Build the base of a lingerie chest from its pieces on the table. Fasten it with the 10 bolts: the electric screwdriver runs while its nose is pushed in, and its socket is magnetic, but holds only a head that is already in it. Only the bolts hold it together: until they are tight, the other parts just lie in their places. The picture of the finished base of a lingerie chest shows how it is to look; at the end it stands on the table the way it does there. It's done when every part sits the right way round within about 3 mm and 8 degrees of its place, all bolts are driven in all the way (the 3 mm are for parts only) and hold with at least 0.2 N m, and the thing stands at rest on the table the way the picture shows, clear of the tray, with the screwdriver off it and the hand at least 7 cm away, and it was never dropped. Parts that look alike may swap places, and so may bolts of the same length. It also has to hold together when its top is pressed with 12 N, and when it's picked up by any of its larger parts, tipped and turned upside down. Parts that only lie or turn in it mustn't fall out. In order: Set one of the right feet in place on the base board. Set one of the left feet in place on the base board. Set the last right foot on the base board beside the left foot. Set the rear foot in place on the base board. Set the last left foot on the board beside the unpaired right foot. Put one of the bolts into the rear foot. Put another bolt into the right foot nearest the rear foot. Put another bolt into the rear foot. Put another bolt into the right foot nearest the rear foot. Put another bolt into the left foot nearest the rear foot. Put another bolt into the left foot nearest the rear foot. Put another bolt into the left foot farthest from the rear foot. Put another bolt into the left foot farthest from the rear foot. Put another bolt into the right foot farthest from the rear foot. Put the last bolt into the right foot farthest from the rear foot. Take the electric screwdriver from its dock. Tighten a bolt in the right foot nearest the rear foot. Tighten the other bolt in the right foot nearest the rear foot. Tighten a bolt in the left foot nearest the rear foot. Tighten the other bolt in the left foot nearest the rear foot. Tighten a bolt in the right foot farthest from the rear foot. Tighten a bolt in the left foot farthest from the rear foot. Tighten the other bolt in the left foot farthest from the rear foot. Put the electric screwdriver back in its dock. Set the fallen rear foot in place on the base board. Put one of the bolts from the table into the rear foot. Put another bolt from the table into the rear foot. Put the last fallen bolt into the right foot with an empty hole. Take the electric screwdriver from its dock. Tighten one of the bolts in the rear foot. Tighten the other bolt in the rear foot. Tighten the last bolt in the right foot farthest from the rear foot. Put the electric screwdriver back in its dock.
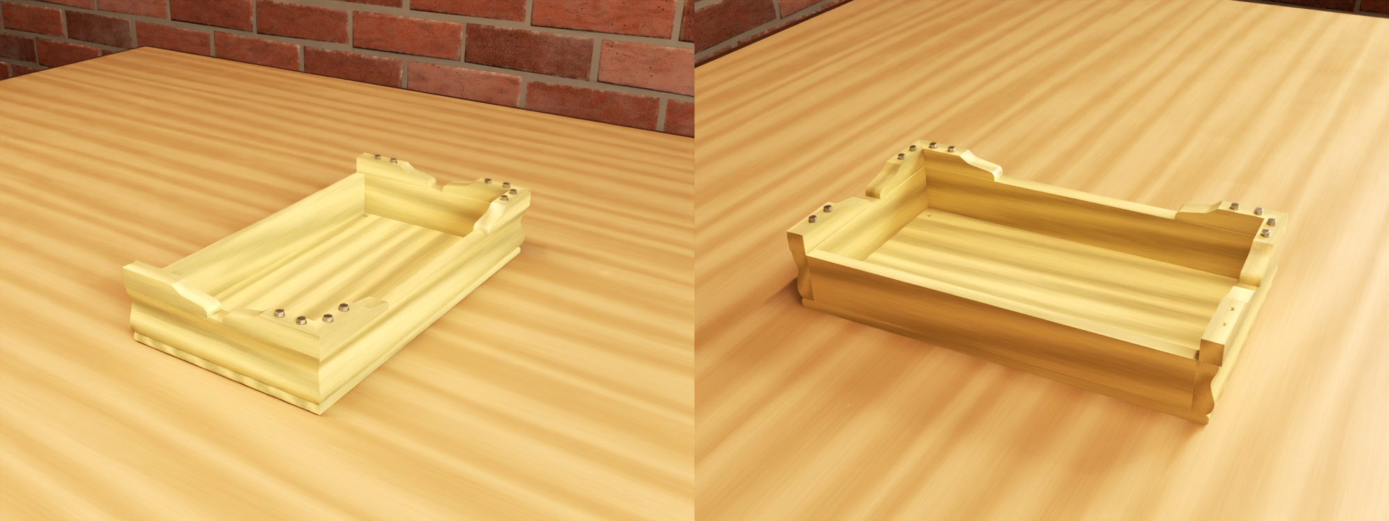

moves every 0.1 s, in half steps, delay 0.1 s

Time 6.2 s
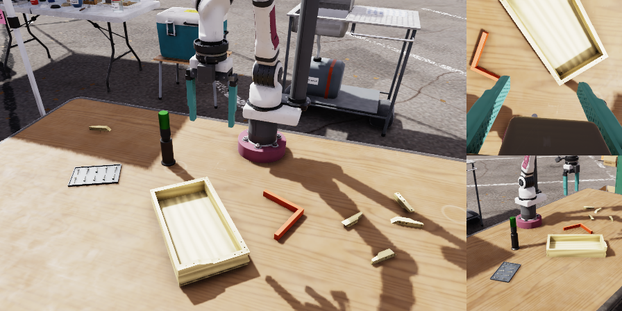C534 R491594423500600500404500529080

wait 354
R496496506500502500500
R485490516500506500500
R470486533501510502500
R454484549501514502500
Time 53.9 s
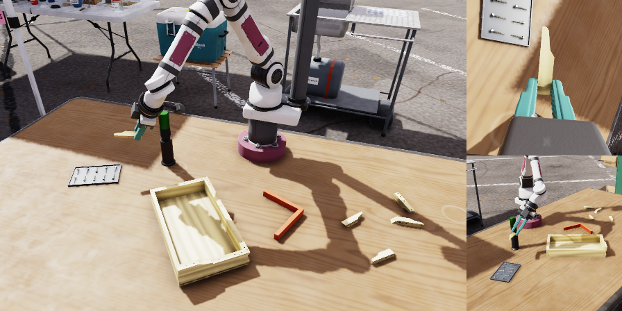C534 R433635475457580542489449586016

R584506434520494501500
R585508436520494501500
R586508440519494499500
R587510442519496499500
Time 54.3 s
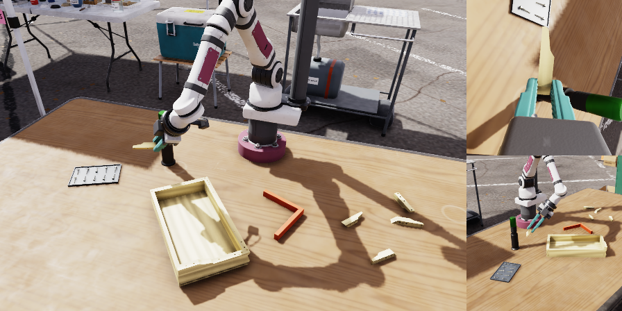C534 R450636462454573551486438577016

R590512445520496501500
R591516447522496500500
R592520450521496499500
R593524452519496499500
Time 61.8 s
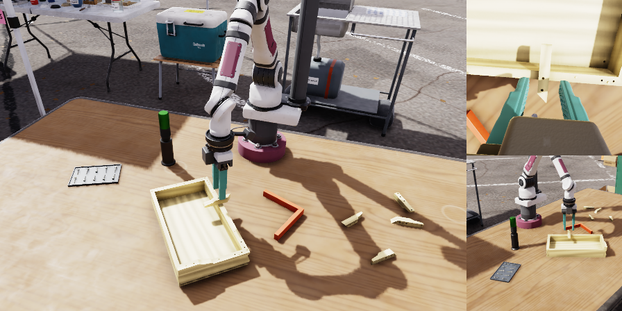C534 R495650428499600499463500593036

R498528501
R500524500
R499518498
R499512498
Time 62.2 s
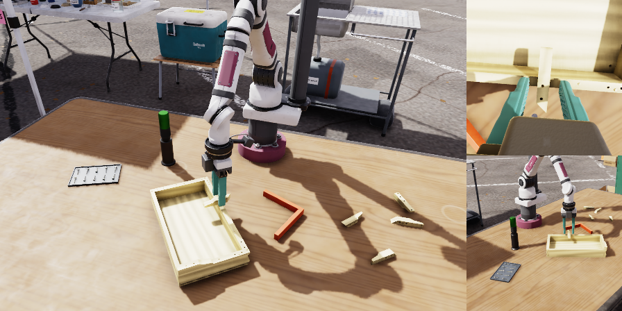C534 R495655428500600499463501593036

hold
hold
R501500502500498500464
hold
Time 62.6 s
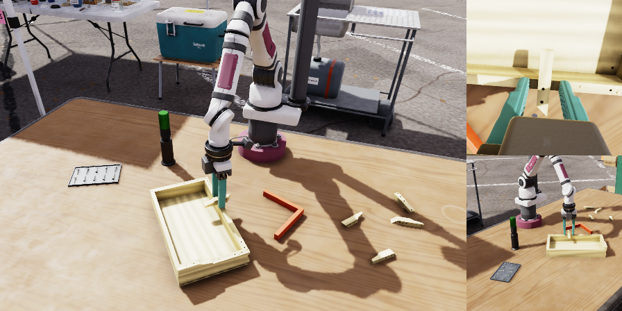C534 R494656427500600499463501593036

R500500500500500500500
hold
hold
hold
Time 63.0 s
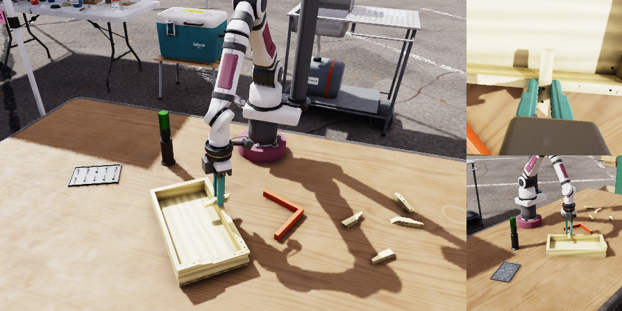C534 R495656427500600499462501593013

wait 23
R498498501
R498490505
R493482511
R485474523
R474472538
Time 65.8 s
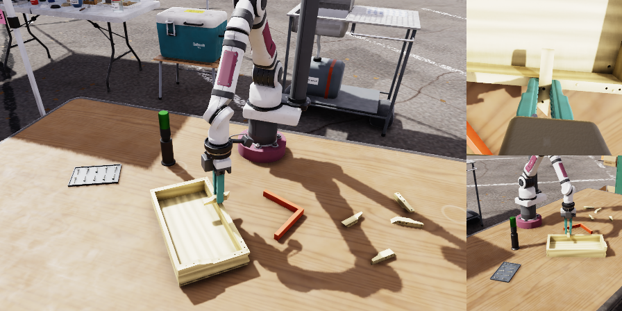C534 R494654429500600499462501593013

R463474555
R455482568
R452496571
R453508569
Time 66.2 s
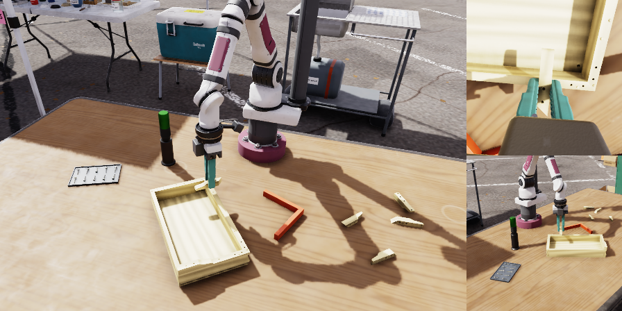C534 R487649439501600498462502593013

R461518555503500503500
R471520541
R483518523
R492514512
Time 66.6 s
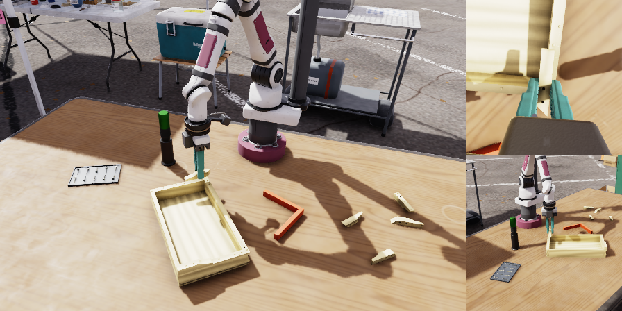C534 R479652450500600499462501593013

hold
hold
hold
hold
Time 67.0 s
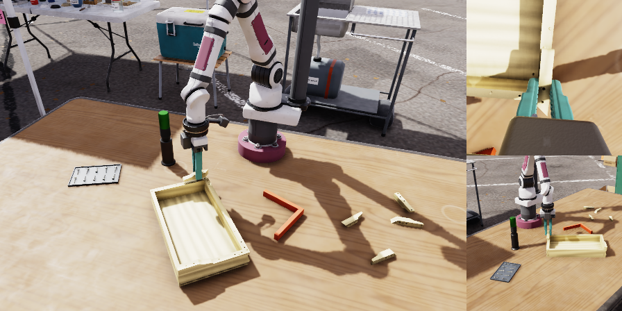C534 R478654452499600499462500593013

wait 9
R500502500
R497506499
R497508497
R497508497
R497508499
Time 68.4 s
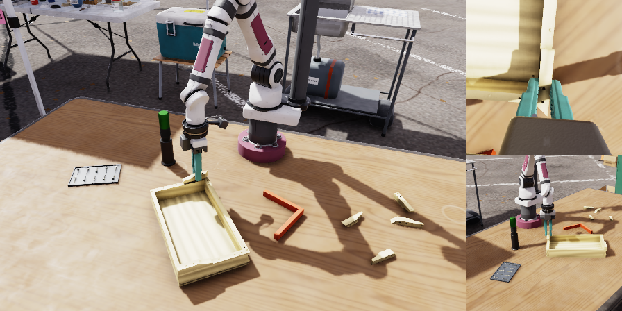C534 R478655451499600500462500593013

R497506499
R498506501
R500504500
R500504500
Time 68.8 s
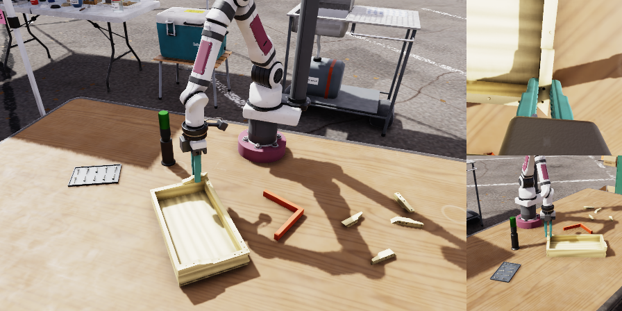C534 R477656451499600499462501593013

R500504500502500499500
hold
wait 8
R500504500500500500514
R500504500500500500511
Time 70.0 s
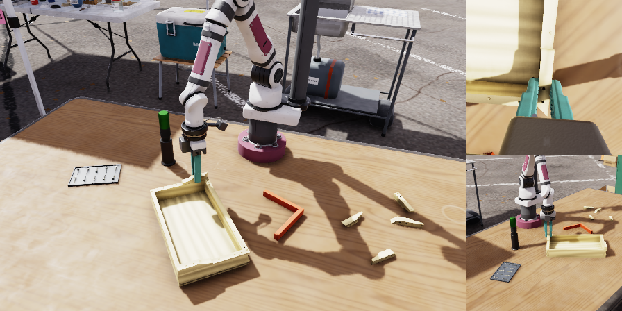C534 R477656451500600500462500593013

hold
hold
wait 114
R500498500
R500492500
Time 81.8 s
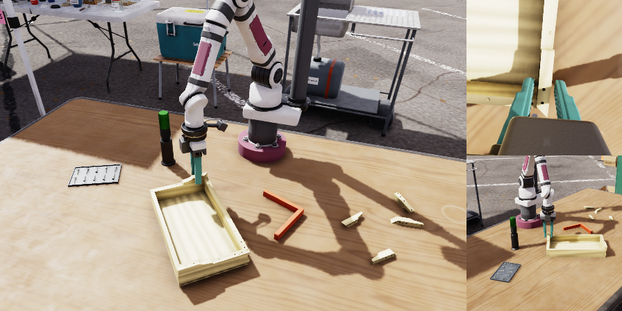C534 R477657451500600500462500593024

R500486500
R502478499500498500500
R504470494498492501500
R511462485496480501500
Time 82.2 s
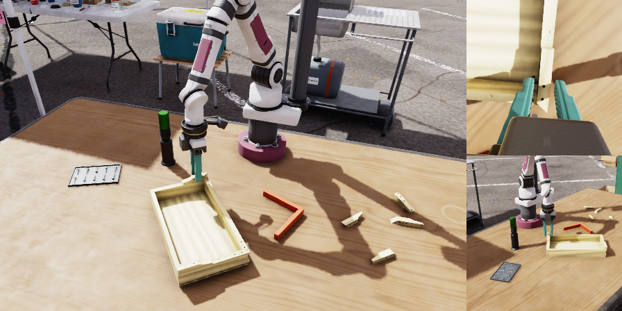C534 R478654451500600500462500592024

R522456473495466504524
R535454457495450504500
R547458444497436503500
R560466437497428503500
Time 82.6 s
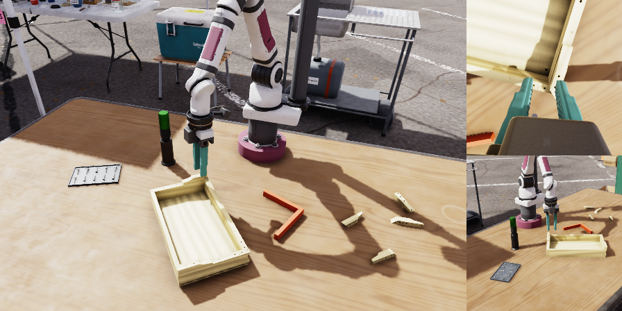C534 R482645446497600497442501581034

R570474435497424503500
R577480437499422503500
R582486439498422501500
R583492443498422501500
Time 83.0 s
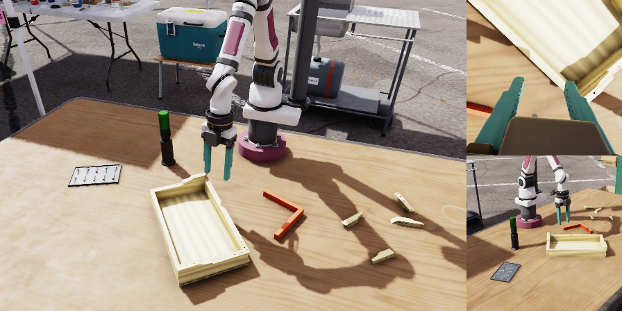C534 R495639433496600494409499541048

R587494448498420501500
R591496453500422500500
R595498458500422500500
R595502464500422500500
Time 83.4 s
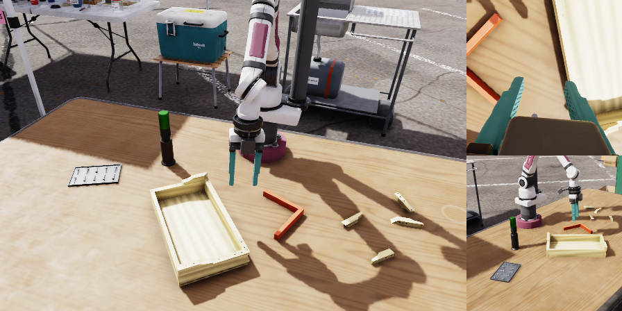C534 R513638422497600493401496487048

R596506472501420502500
R599508478501422502500
R603510483500420500500
R603512489500422500500
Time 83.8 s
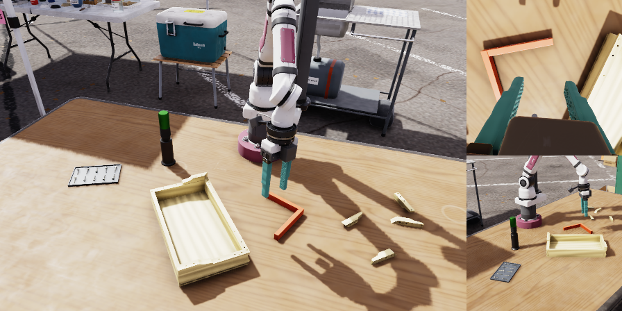C534 R533638416498600493423494437048

R602514494500422500500
R603516500500422500500
R601522507503420501500
R598526510503422501500
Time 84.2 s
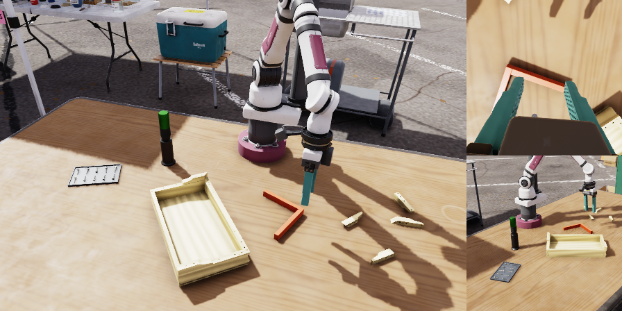C534 R554641415500600494468494406048

R595532514503422501500
R587540516504424500500
R575548517504430500500
R559550516504442500500
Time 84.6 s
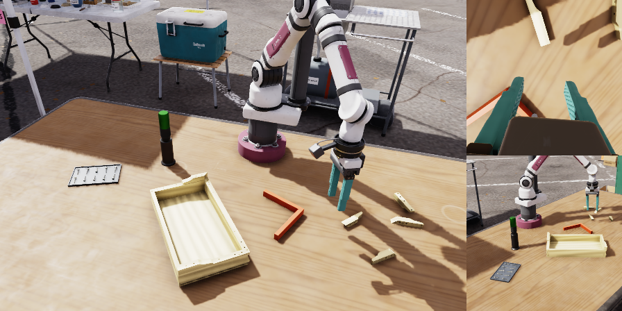C534 R572647417500600496522496403048

R541546512504458499500
R524536506504474499500
R510524503502488499500
R504512500
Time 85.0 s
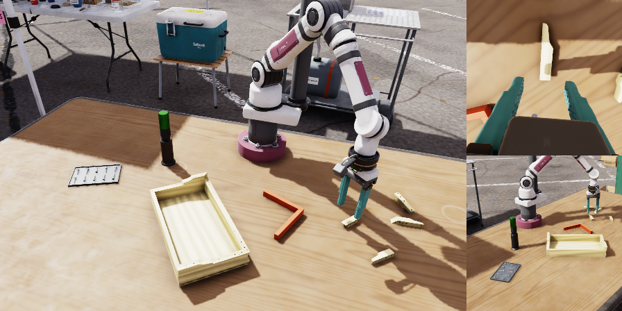C534 R581656420499600499552500414048

hold
hold
hold
hold
hold
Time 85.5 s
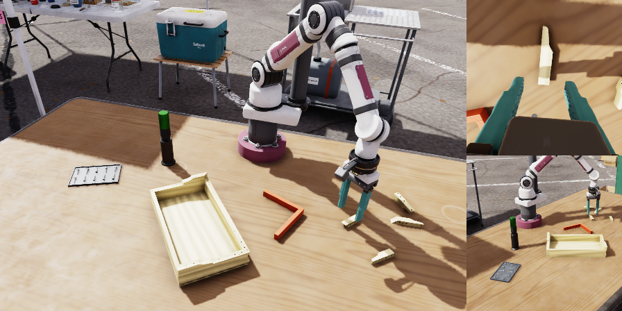C534 R582657420500600499553500415048

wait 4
R500500500500498500490
R500506500
R500516500500500500500
R500528500
R500536500
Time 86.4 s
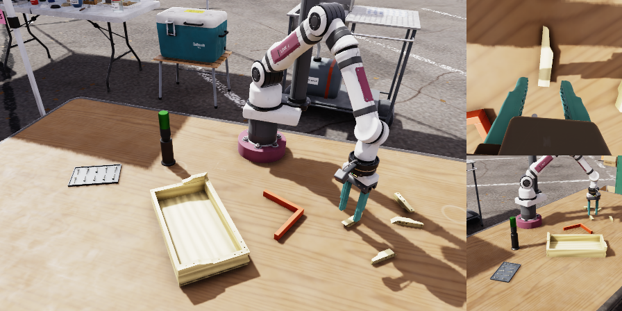C534 R582659420500600499553500415038

R500536500
R500532500
R500524500
R500516500
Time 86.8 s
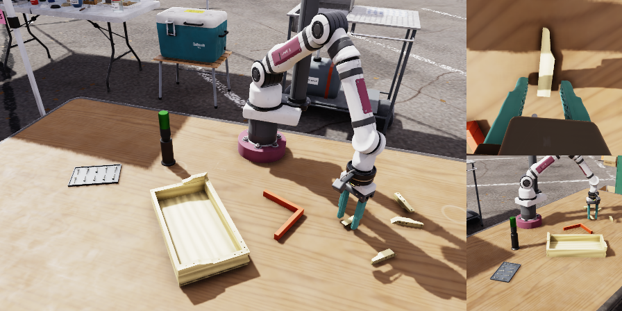C534 R582667420500600499553500415038

hold
R499502498
R500500500500500500462
R500500500
hold
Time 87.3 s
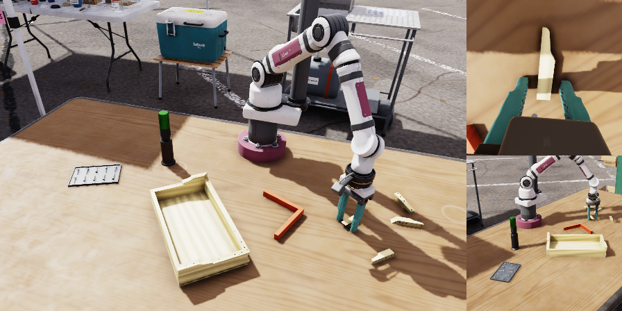C534 R582668420500600499553500415038

hold
hold
hold
hold
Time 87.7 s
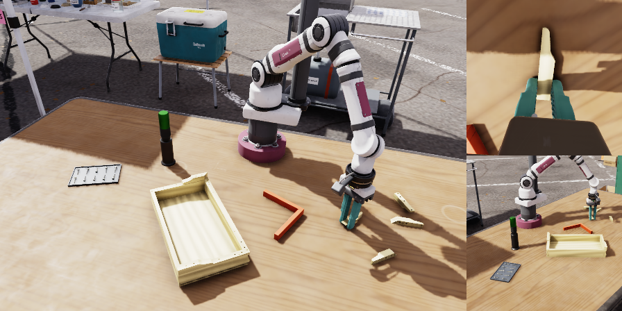C534 R582668420500600499553500415016

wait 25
R498492501500504500500
R496482500501510502500
R487468500503520507500
R477460502505534513500
R463456505508548521500
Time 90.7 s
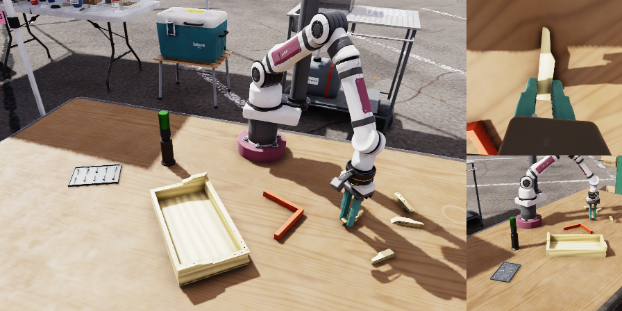C534 R581664420498600500547501412016

R452456507508560527500
R439460508507566531500
R433466508506568534500
R429470510505570537500
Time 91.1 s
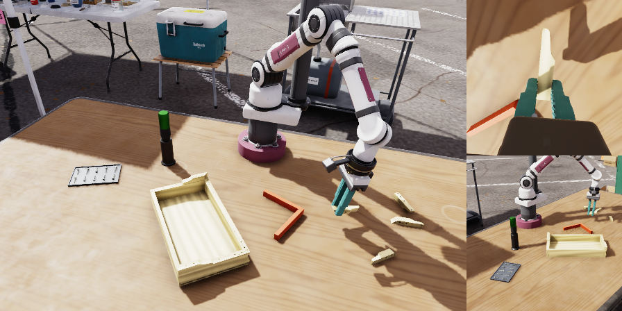C534 R572656421484598509509510401016

R429474510504568539500
R427478510501568542500
R425482511499566543500
R425484511497566544500
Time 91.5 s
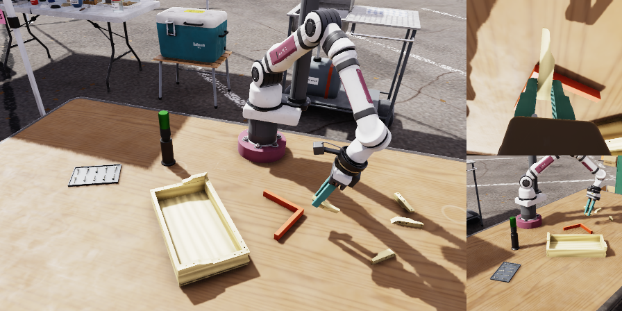C534 R557650423467592523459508409016

R428486512497564544500
R427488510494562547500
R427490510494562547500
R425492511492562548500
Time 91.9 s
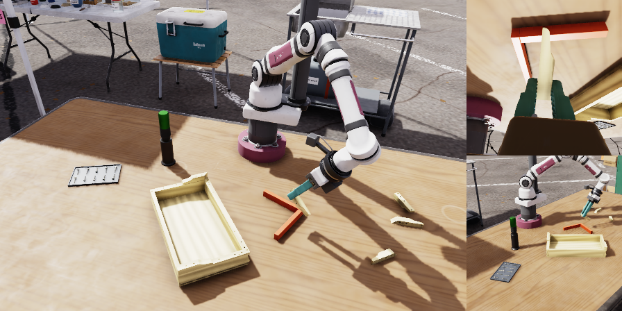C534 R542647425456581539423488437016

R428494512490560548500
R430496511491558550500
R430498511489558551500
R430500511489558551500
